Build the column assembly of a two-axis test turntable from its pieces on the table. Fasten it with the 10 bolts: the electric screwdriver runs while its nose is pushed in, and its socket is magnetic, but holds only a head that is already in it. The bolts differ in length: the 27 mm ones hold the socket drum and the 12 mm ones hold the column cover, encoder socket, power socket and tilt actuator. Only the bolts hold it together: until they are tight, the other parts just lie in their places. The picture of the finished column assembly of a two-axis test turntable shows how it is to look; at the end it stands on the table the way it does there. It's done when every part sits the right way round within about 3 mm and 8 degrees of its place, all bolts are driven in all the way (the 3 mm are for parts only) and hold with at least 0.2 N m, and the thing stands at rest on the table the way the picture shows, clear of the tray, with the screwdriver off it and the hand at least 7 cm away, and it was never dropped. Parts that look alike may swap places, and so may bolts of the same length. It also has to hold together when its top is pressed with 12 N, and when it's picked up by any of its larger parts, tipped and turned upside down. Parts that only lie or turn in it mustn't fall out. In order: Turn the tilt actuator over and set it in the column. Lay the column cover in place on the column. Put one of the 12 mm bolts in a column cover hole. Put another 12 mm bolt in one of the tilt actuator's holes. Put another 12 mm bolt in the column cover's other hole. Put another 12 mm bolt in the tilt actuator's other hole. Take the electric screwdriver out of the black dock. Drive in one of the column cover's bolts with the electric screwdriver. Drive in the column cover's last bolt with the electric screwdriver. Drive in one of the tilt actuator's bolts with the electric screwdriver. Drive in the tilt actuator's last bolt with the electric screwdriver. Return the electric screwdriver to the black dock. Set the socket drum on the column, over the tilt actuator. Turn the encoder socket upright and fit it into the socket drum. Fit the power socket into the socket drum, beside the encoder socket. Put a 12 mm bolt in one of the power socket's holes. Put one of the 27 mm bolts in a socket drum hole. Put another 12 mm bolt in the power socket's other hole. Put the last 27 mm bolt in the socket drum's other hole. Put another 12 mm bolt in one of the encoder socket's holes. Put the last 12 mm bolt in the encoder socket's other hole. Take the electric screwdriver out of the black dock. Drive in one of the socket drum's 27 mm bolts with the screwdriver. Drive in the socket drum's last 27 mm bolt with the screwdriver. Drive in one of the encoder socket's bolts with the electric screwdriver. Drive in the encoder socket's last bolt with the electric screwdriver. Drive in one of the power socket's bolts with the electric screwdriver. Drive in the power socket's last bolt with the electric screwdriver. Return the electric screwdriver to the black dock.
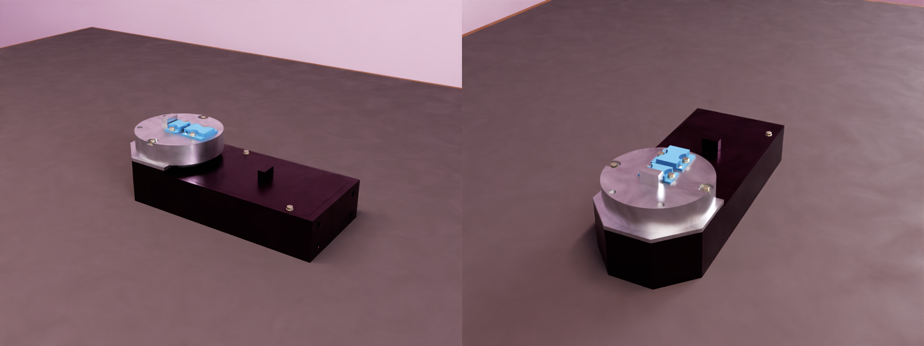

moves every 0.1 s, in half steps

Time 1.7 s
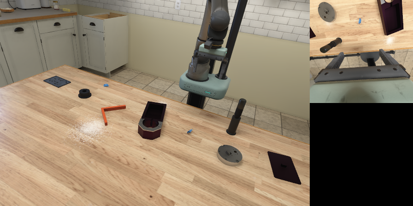C532 R565584463500600499413500549110e580505548

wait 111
B500499500
B500491500
B500477501
B500463501
B500452501
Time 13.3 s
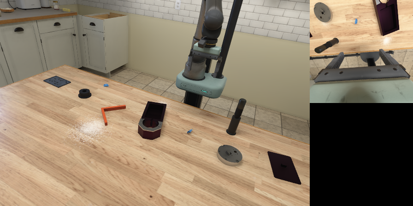C532 R557584467500600499413500549110e572505552

B500446501
B500447501
B500454501
B499465501
B499479501
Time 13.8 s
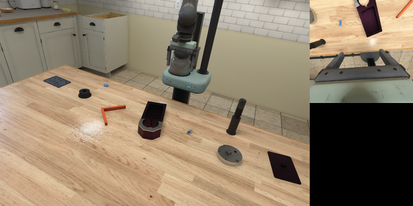C532 R534584480500600499413501549110e549505565

hold
hold
hold
hold
hold
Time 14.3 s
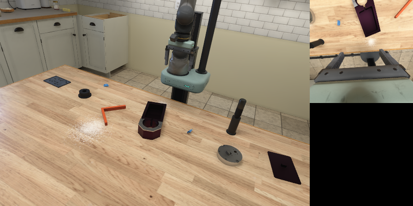C532 R533584481500600499413500549110e547505565

hold
hold
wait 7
R494502502
R485506506
R466510512
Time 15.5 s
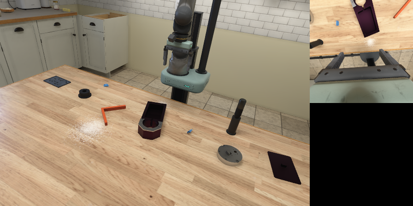C532 R531585481500600499413500549110e547505565

R448516517500500500468
R430524523
R418530526
R414532527
R414532527
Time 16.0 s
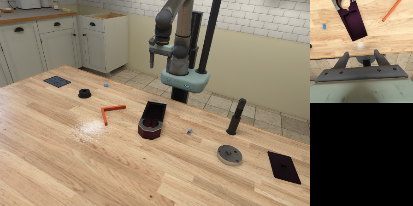C532 R509593488500600499413501549078e543505565

R415534526
R417538525
R416538523
R414536524
R412534528
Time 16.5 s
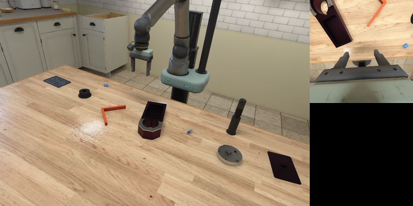C532 R485603495500600499413500549078e535508560

R412532531
R410530529
R412530528
R411534527
R409536528
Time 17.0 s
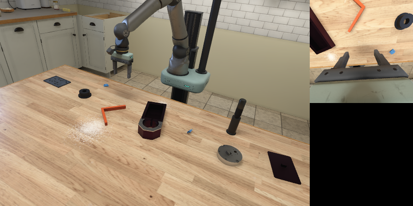C532 R460612504500600499413500549078e522514554

R409536528
R411534527
R410534525
R409536523
R409538523
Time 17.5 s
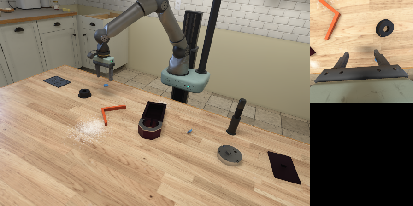C532 R434622511500600499413500549078e506524550

R410538525
R412536528
R414538531
R425536526
R441532517
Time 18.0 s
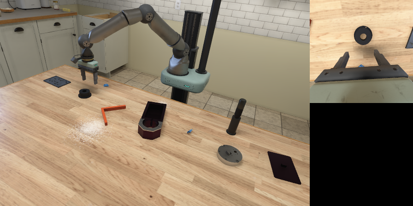C532 R413631518500600499413500549078e488539549

R463524509
R481518504
R493510500
hold
hold
R500498500500502500500
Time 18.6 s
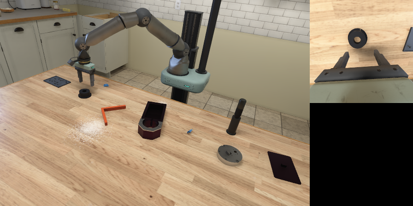C532 R407636519499600499413500549078e484544549

hold
hold
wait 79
R501500502500502500500
R503500500502508499500
R503500500505518497500
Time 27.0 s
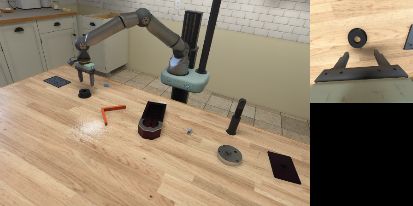C532 R408635519500600500416500554078e484544549

R503502500508532494500
R504502499510546493500
R507504495512558489500
R507504495512564486500
R505506497511566485500
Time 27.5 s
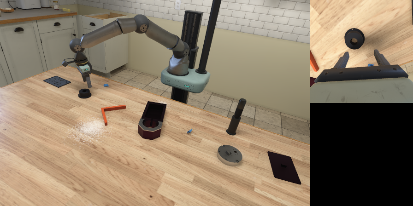C532 R410636518512599507453499588078e482552544

R505504497507568483500
R507502495504566482500
R507502493503566483500
R506502491500566483500
R504502492497566482500
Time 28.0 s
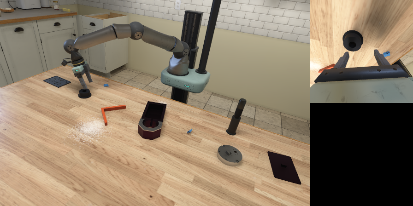C532 R411636515531595495516499599078e475561545

R503502490496566481500
R504502488493566483500
R502504489491566484500
R501502487488566484500
R498502487487566485500e509466516
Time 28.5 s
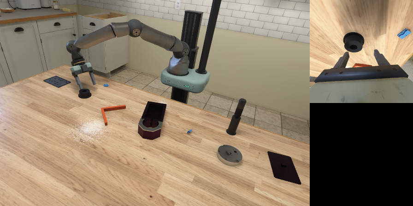C532 R411637511534587466573499569078e473559552

R496500488485566489500
R495500486484566492500
R493502490484566492500
R491500491484566494500
R490500493482566498500
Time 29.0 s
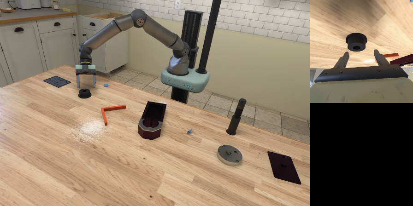C532 R409637508508578437599499511078e478546556

R490498493481566501500
R491500494481566501500e531458510
R489502495483562504500
R489504495486554505500
R492504499491542504500
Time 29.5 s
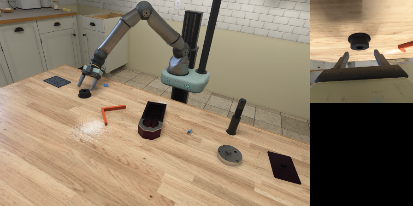C532 R406638507467567433589498455078e485536559

R496506501494528502500
R499506498497514502500
R497506500
hold
R498500501
hold
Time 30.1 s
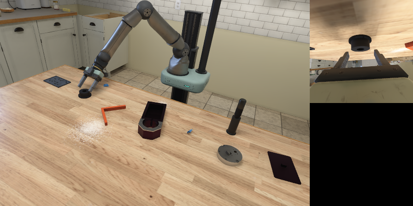C532 R405639507460565435585498447078e486535559

hold
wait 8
R499504498
R498506497499502498500
R498508497
R498508497
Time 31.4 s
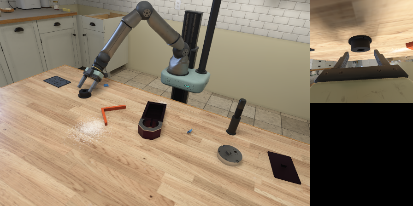C532 R405640507460565435584498446078e486536558

R499510498
R499510498
R500510500
R500512500
R498514501
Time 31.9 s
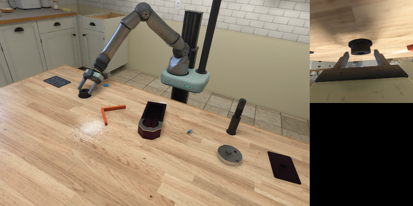C532 R405643506460565435584498446078e484538558

R498512501
R500510500
R500510500
R500508500
R502506499
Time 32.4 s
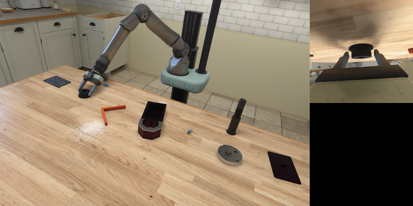C532 R404646507460565435584498446078e483540557

hold
hold
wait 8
R500500500500500500460
R500500500500500500460
R500500500500500500460
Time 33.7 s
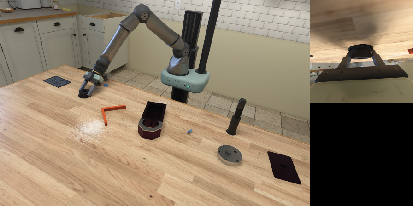C532 R405646506460565435584498446059e483540557

R500500500500500500490
R500500500500500500490
R500500500500500500490
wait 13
R500498500
R500494500
R501488502
R501478502
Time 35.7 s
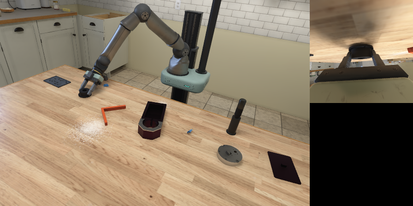C532 R405644507460565435584497446059e483539557

R498468501
R500462500
R503462498503498498500
R511470495510492493500
R517482493519486489500
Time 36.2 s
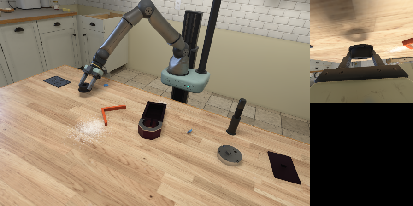C532 R406635506465570437586497449059e488533559

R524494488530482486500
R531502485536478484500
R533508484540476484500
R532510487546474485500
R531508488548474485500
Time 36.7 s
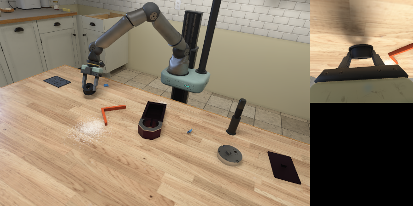C532 R414636501489592462595499470059e494535545

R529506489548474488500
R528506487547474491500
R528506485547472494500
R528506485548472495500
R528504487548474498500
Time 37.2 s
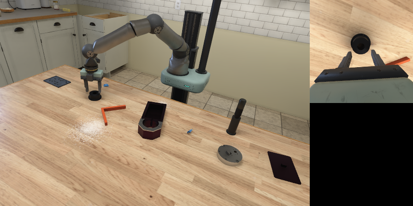C532 R422638496500600506600501495060e500547527

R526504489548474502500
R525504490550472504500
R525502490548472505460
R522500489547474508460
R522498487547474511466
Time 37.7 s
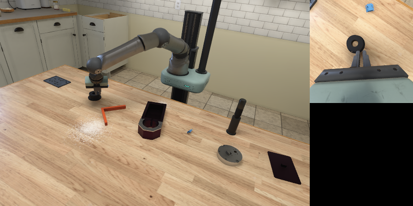C532 R430640493487586549598502522000e509561513

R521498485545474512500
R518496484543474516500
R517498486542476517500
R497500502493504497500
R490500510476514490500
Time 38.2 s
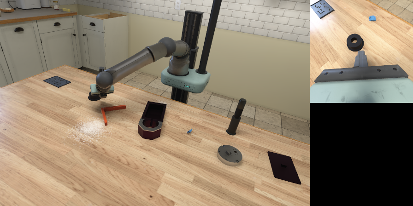C532 R432639491475574562594503533000e518570506

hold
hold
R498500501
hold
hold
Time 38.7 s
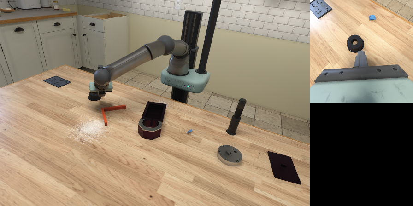C532 R432640491476575562594503533000e516568507

hold
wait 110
R500500500497500500500
R498500501493502497500
R496498505483504493500
R496498508472506488540
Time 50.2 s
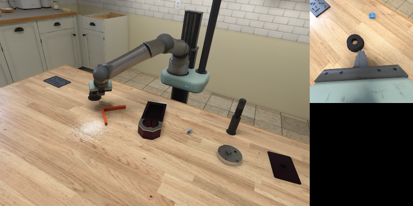C532 R432640491479579557595503532000e515565508

R494496509461508486540
R493496507452508485540
R493496510450508484539
R491496511447510484500
R490498510446510487500
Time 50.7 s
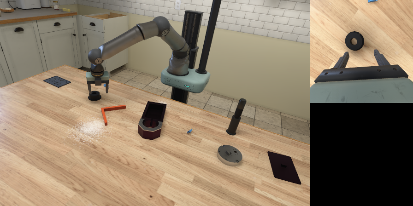C532 R430637494495598518597501523078e507546523

R489498508446510487500
R489498505446510487500
R487496506447510488500
R490496507446510489500
R489498508444510491500
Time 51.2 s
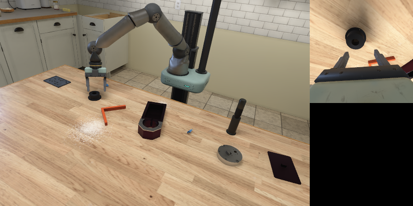C532 R426636497505594467599500513078e496535544

R487500509445508492500
R487504509445508492500
R487508509445510492500
R486510512447510494500
R488512511453508496500
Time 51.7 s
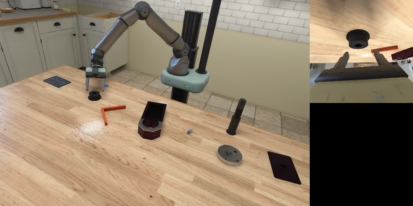C532 R423636501505569428600498505078e481538565

R490510507464506498500
R492508503477504499500
R497510502
R500506503497500500500
R500502500
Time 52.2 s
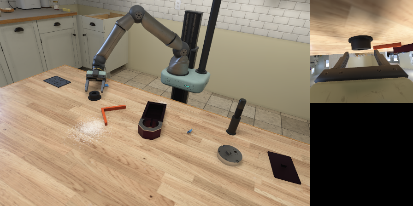C532 R421639503502551414600498501078e475543572

R500502500
hold
hold
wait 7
R500504500
R499508498
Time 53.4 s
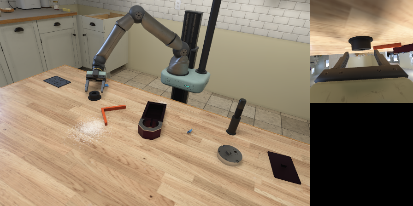C532 R421640503502551414600497501078e475544571

R500510497
R500510497
R500512500
R498512501
R498512501
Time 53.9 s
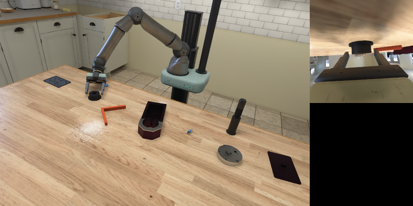C532 R421642503503551414600497501078e473546571

R500512500
R500510500
R500510500
R500508500
R500506500
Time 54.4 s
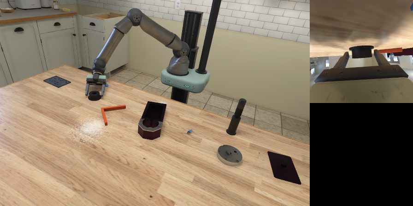C532 R421646503503551414600497501078e472548571

hold
hold
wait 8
R500500500498500501460
R500500500498500501460
R501500502500500500460
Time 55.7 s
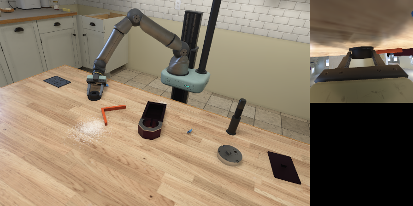C532 R421646503502550414600498501059e472548571

R500500500500500500490
R500500500500500500490
R500500500500500500490
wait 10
R500498500
R500494500
R500490500504498499500
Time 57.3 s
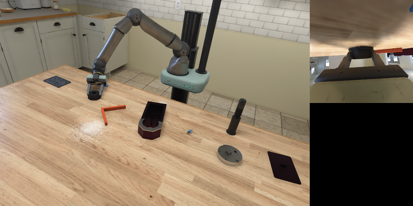C532 R421645503502551414600498502059e472547571

R500486500512496499500
R500484500520494501500
R500484500528492502500
R500488500532492504500
R499490498534490503500
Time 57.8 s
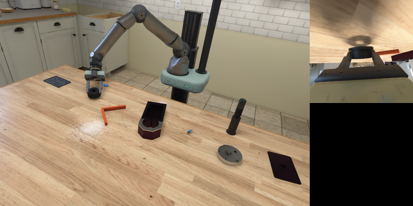C532 R421641502507570429600498508059e479541564

R499492498534490503500
R497494500533492506500
R498494501533492506500
R498496501533490506500
R500498503535490507500
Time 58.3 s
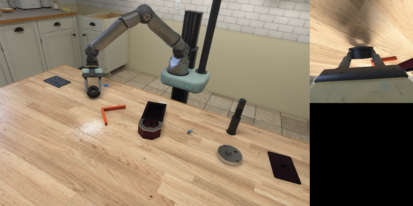C532 R420640502509589455599499517059e486539552

R500498503535490507500
R500498500533490508500
R498498501533490508500
R501496502533490508500
R500496500533490508500
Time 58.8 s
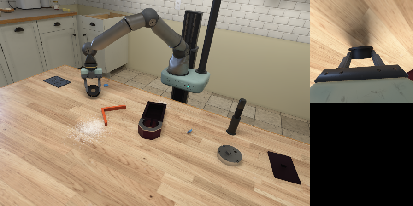C532 R421639501504599486597500526059e493542539

R498498501533490511500
R500498503533490511500
R500496503533492511500
R498496501532492514500
R500496500532490514500
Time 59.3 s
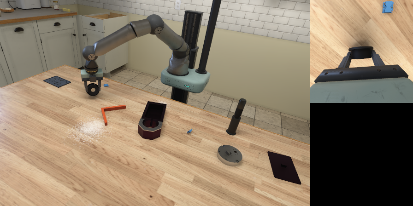C532 R421639501492598517594501534059e500548527

R500498500531490512500
R498500501531490512500
R497502502532490514500
R498504501532490517500
R500506500532490517500
